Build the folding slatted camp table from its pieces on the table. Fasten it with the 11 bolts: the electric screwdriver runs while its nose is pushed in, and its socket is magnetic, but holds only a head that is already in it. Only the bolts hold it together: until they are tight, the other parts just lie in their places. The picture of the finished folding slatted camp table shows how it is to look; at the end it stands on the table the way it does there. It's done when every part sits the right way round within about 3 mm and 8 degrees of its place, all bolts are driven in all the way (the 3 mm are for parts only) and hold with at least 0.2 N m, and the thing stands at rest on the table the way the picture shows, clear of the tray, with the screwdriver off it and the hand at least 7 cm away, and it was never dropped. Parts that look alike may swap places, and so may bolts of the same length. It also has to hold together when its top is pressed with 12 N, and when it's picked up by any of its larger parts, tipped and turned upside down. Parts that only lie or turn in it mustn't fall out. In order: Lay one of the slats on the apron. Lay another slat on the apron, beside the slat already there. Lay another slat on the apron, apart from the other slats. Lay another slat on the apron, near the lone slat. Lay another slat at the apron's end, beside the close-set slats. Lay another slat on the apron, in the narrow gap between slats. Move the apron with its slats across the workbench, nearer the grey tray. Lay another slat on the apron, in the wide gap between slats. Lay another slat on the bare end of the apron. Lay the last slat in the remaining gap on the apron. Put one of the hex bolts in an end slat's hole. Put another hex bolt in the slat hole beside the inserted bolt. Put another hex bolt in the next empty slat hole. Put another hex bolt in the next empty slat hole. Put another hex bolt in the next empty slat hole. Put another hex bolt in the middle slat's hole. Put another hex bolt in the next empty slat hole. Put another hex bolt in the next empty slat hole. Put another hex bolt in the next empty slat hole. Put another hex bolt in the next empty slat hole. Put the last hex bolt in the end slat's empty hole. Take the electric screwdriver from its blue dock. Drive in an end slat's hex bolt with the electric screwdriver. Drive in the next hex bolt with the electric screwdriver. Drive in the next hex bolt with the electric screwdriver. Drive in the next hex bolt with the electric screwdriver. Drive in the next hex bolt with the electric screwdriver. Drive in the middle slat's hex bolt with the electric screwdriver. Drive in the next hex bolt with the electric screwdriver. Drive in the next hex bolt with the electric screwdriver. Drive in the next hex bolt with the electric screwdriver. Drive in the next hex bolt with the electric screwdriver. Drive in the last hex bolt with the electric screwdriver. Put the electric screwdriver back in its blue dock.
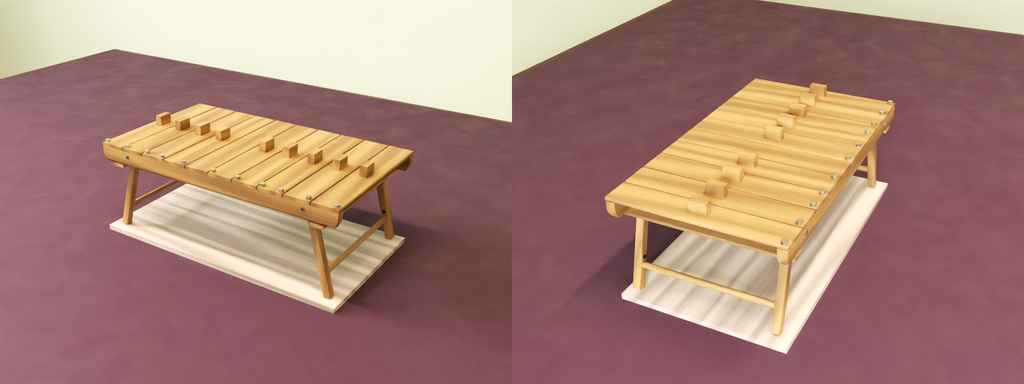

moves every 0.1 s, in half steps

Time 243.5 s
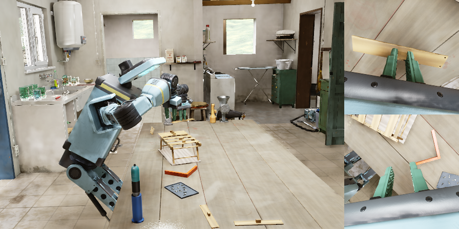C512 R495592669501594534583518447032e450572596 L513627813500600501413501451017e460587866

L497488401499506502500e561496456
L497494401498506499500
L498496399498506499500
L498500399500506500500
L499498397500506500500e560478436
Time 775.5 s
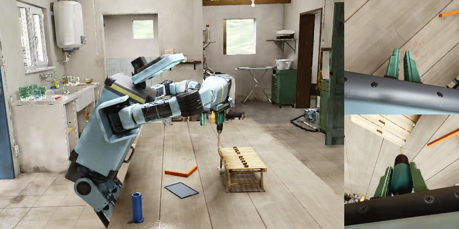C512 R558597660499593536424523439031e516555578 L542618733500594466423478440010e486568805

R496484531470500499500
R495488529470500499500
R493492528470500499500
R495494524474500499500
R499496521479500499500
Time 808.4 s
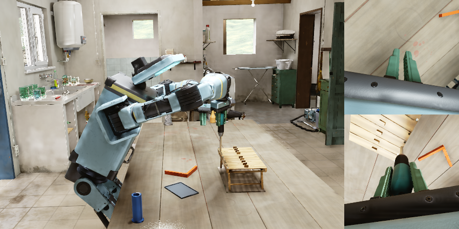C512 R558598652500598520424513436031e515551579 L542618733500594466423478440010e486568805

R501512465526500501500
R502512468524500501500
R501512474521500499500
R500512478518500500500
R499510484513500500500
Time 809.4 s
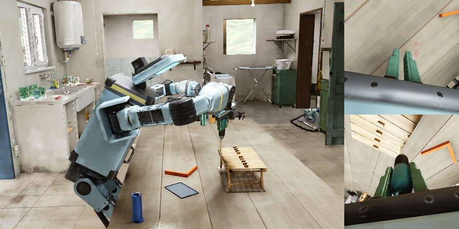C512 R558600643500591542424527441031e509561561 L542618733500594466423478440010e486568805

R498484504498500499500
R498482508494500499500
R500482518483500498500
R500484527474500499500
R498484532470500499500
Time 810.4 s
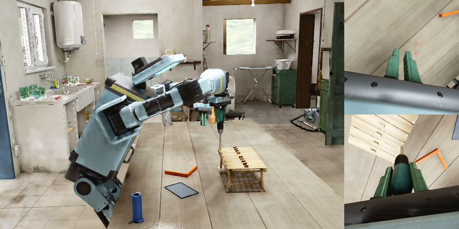C512 R557594656500600501424501435031e517547588 L542618733500594466423478440010e486568805

R499498511491500500500
R499498502498500499500
R500500500500500500500
R500498500
hold
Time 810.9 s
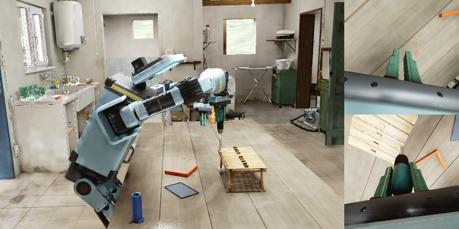C512 R557594657500600499424500435031e517546592 L542618733500594466423478440010e486568805

hold
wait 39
R501500494
R502500486
R503502484
R502502487
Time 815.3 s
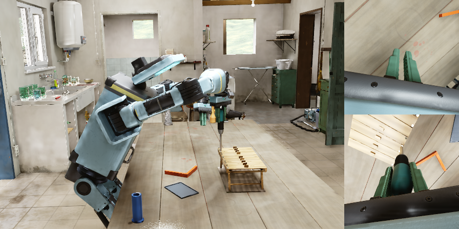C512 R558594655500600499424500435031e517547590 L542618733500594466423478440010e486568805

R501504494
R499504497
hold
R500504500
hold
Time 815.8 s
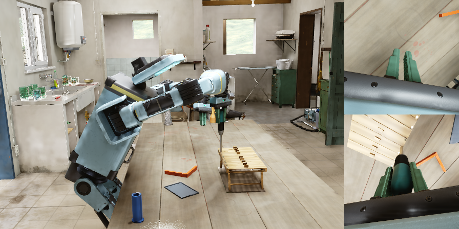C512 R558595654500600499424500435031e517547589 L542618733500594466423478440010e486568805

R500506500
R499506502
R501506503
hold
R502506501
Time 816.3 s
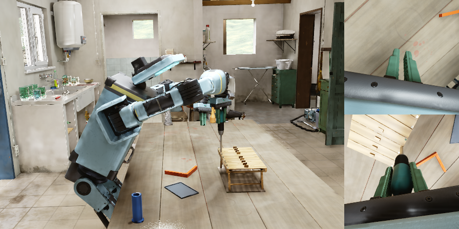C512 R558595654500600499424500435031e517547589 L542618733500594466423478440010e486568805

R499508502
R499512502
hold
R502510501
R502510501
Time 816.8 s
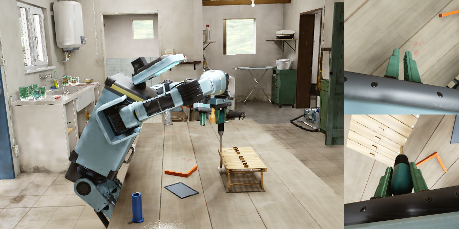C512 R558596654500600499424500435031e517548589 L542618733500594466423478440010e486568805

hold
hold
hold
R503510499
hold
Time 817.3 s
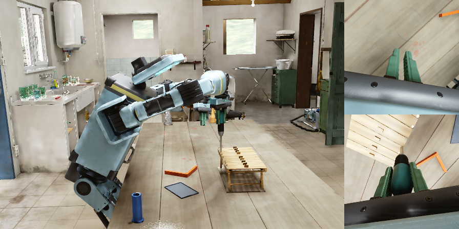C512 R558596654500600499424500435031e517548589 L542618733500594466423478440010e486568805

hold
R500508500
hold
hold
hold
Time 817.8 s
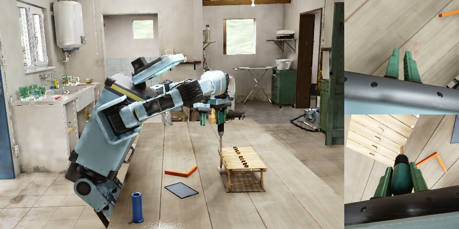C512 R558597654500600499424500435031e517548589 L542618733500594466423478440010e486568805

hold
hold
hold
hold
hold
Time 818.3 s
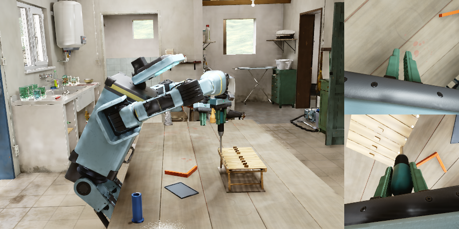C512 R558597654500600499424500435031e517548589 L542618733500594466423478440010e486568805

R500510500
Re499498502
R502510501
R501510503
hold
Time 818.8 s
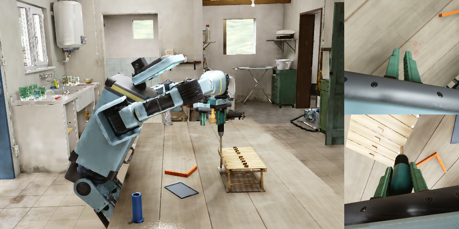C512 R558597654500600499424499435031e517547589 L542618733500594466423478440010e486568805

R500510500
hold
hold
hold
hold
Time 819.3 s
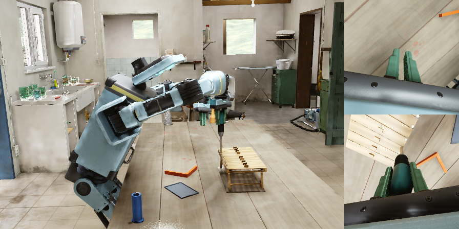C512 R558597654500600499424500435031e517547589 L542618733500594466423478440010e486568805

R499510502
hold
hold
hold
hold
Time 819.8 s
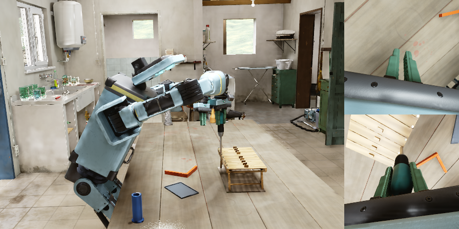C512 R558597654501600499424500435031e517547589 L542618733500594466423478440010e486568805

hold
hold
hold
R501510503
hold
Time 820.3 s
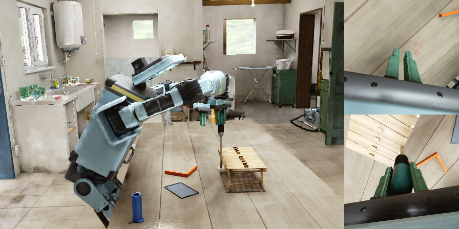C512 R558597654500600499424499435031e517547590 L542618733500594466423478440010e486568805

hold
R500510500
hold
hold
hold
